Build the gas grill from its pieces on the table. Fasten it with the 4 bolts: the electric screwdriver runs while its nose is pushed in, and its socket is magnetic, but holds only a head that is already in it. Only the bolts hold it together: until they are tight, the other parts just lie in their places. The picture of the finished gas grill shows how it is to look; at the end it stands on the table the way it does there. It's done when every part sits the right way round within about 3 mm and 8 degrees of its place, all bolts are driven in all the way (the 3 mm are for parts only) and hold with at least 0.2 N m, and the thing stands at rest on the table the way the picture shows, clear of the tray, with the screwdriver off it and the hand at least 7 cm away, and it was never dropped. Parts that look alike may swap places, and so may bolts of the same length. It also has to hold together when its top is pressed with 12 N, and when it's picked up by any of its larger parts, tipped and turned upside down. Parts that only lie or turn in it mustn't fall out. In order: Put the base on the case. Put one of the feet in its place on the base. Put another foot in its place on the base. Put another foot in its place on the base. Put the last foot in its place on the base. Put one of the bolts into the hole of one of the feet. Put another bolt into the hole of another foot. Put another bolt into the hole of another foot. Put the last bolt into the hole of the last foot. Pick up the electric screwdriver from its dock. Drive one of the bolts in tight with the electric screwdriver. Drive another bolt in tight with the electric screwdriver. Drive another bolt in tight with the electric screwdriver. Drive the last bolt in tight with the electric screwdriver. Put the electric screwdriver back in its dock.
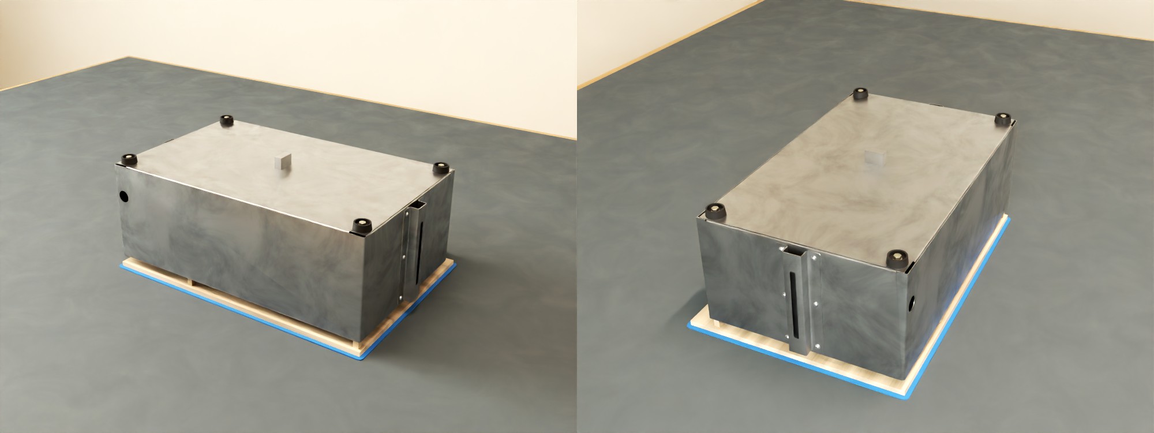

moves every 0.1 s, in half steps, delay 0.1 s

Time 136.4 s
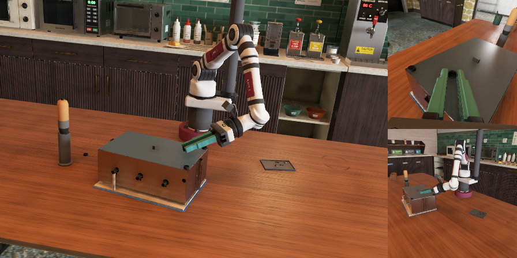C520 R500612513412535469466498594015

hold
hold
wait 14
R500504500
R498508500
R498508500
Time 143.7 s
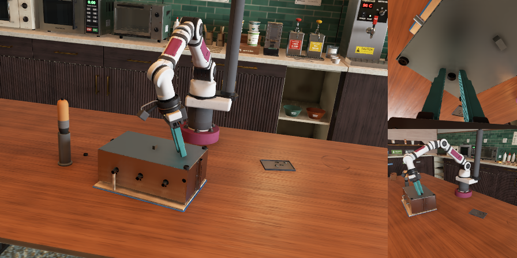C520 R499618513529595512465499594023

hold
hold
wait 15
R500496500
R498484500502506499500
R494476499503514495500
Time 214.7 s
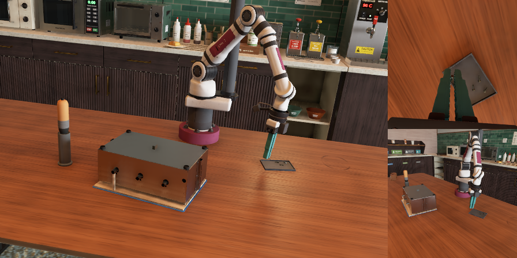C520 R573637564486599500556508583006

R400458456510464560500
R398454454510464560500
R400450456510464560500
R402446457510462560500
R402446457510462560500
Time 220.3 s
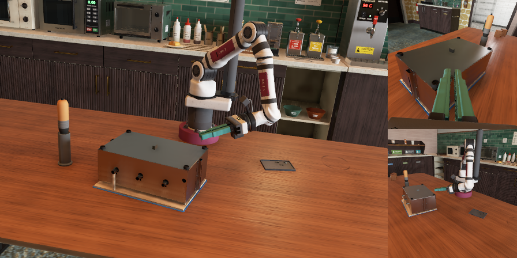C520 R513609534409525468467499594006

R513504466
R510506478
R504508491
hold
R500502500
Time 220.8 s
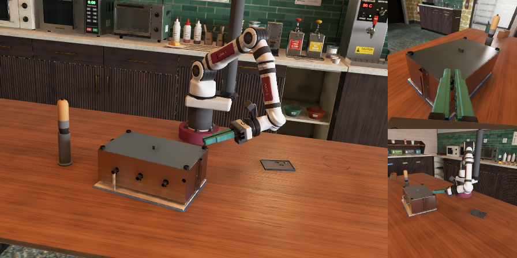C520 R516611528408524468467498594006

hold
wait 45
R500502500499500498500
R500502500497500495500
R500502500497500495500
hold
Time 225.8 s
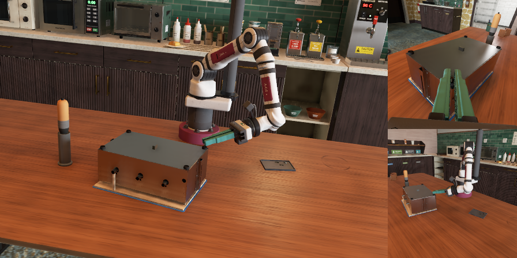C520 R516611528409526468466500594006

R500502500
hold
R500502500
hold
R500502500
hold
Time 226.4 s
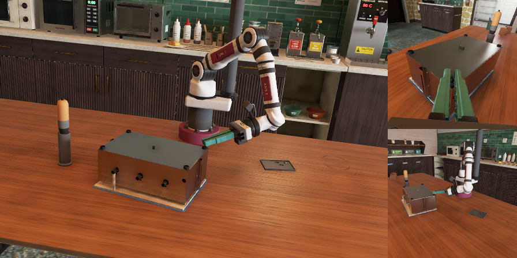C520 R516612528409527467466501594006

R500502500
hold
R500502500
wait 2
R502502500
hold
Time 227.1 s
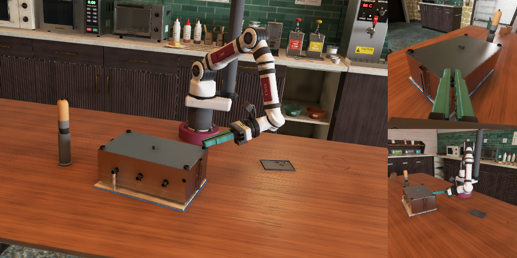C520 R516613528409527467466501594006

hold
hold
R500502500
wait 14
R500502500
hold
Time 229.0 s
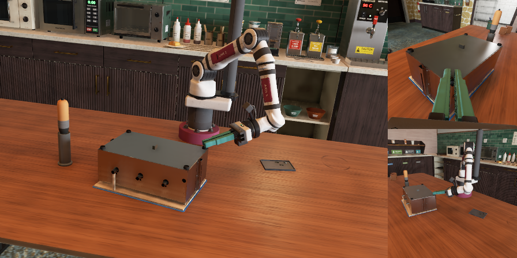C520 R516613528409527467466501594006

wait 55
R500502500500500498516
hold
hold
hold
hold
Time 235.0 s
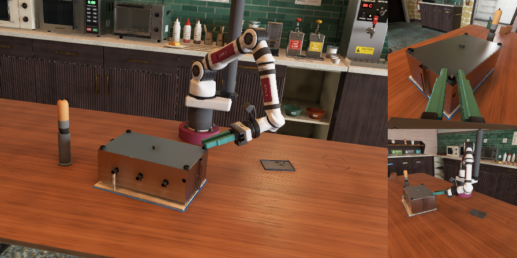C520 R516613528409527467466501594022

hold
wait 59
R500498500
R500482500
R504466501497504497503
R520474511479512484500
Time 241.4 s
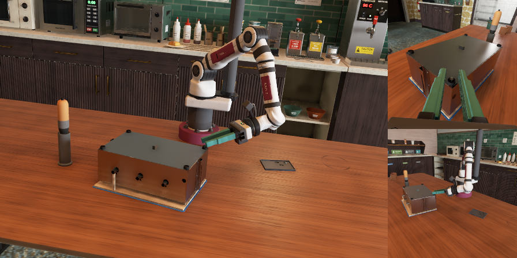C520 R516611528409527468467501594022

R536490519462522470500
R546500524454528463495
R547506524452532463494
R549510525450534463500
R549510527452536461500
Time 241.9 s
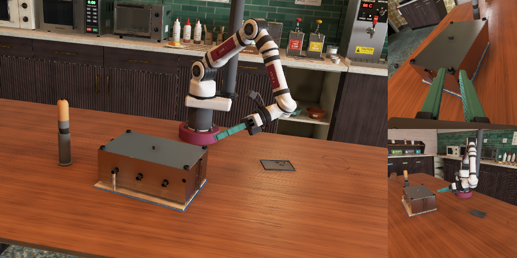C520 R526609534413542475494542591025

R547510526454538462500
R547514526454540463500
R549516525455542466500
R549516525457544464497
R549518525457546464500
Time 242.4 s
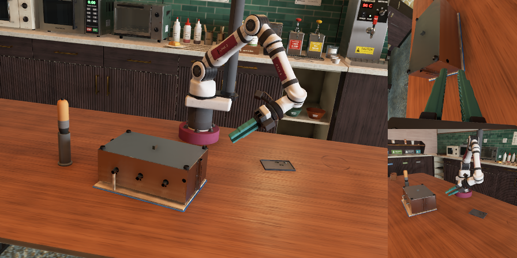C520 R539613542422560482540570559016

R549518527459548467500
R549518527461550467500
R551520527463552468500
R551520525465554468500
R549520525466556471500
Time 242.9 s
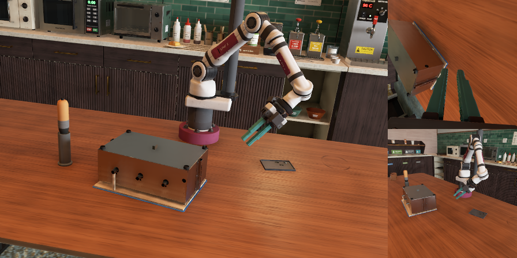C520 R553619550435575489575566505016

R547520524468556471500
R550520523470556472500
R550518523472560472500
R550518523472560472500
R550520523474562473500
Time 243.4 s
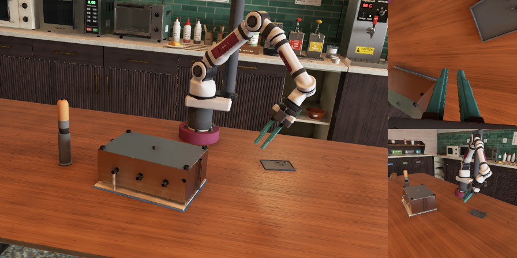C520 R567624556451587495576540448016

R550520523478562474500
R549522525480562474500
R549524525482564475500
R548524522484566475500
R548524522486566476500
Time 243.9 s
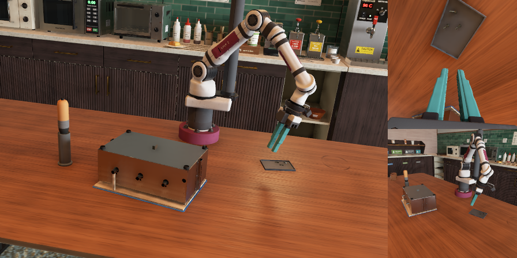C520 R581630562470595499539511408016

R547526524487566476500
R547526524489566477500
R544526521493566478500
R540528520495562480500
R526534513497540487500
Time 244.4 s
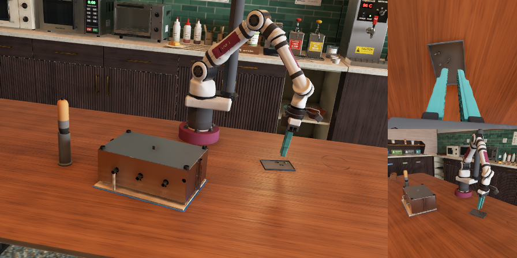C520 R594636567489599502480499402016

R511536507498518493500
R503524503
R502510500
R500502500500500498500
hold
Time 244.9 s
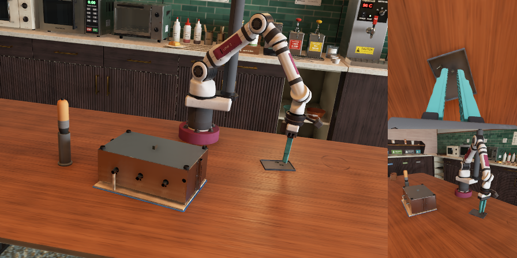C520 R597642568494600501468499405016

hold
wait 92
R500504500500500500496
R502514499
R505520497500500500494
R502520499
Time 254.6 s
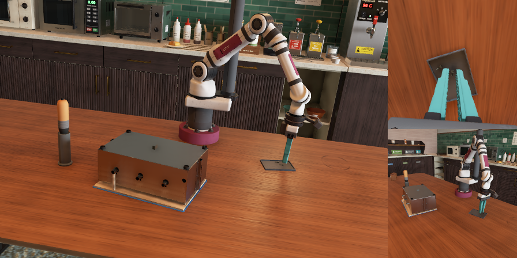C520 R597644568494600501467499405012

R502516499
R500512498
R500508498
hold
hold
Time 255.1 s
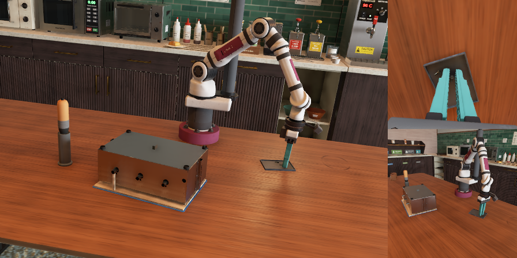C520 R597648567494600501467499405010

hold
hold
hold
hold
R500500502
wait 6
R500500500500500502490
hold
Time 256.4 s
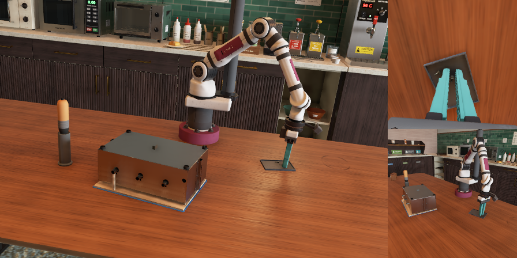C520 R597648568494600501467499405010

hold
hold
hold
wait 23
R498492500
R498476500
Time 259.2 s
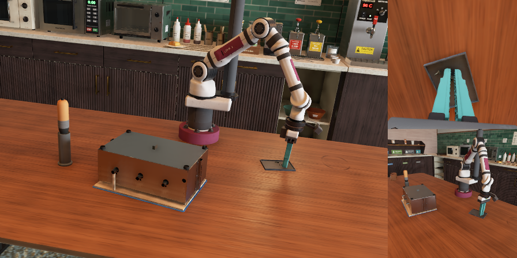C520 R597647568494600501467499405006

R484458496504504499500
R457448489513508497500
R432446483519512497500
R419450479522516495500
R412454480523518491500
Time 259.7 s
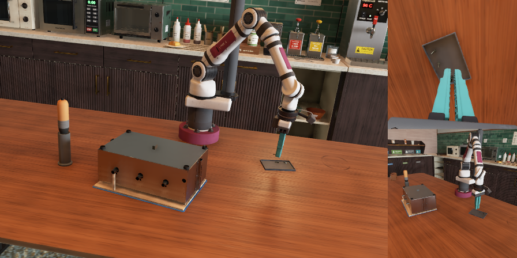C520 R587635565498599511461509408006

R408456479524518487500
R406456478520516485500
R407460476517516482500
R409466475516518477500
R410470473513520474500
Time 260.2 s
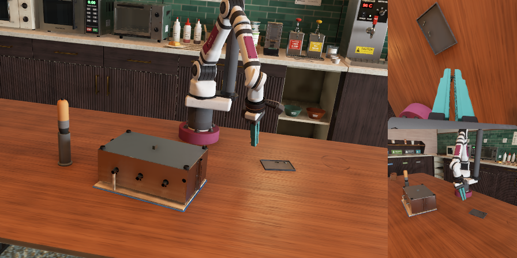C520 R563623559518595527451533419006

R408474471507520473500
R408476471502522469500
R411476469498522468500
R409478467493522469500
R408480464487524470500
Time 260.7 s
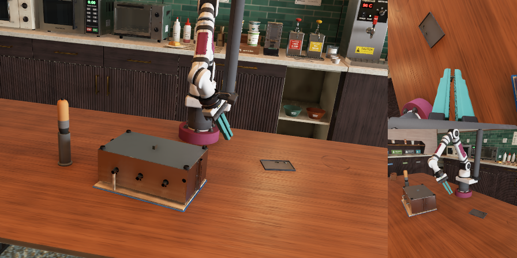C520 R539615550549584523448550430006

R406480464483528469500
R406478464478528472500
R405476459471530474500
R406476458469532478500
R404474457466534481500
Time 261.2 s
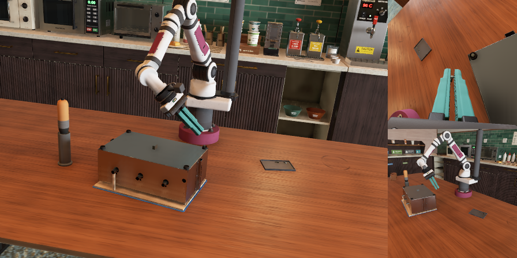C520 R513608540573568491445550434006

R401476459460536486500
R397482458457538491500
R394488455458540496500
R392492454456544501500
R390496454457548508500
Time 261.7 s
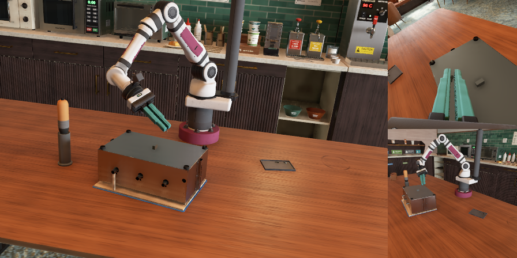C520 R486603528568549446428533439006

R387504457457550514500
R388510463460550519500
R393516467464550520500
R412522474473542518500
R450532485487524511500
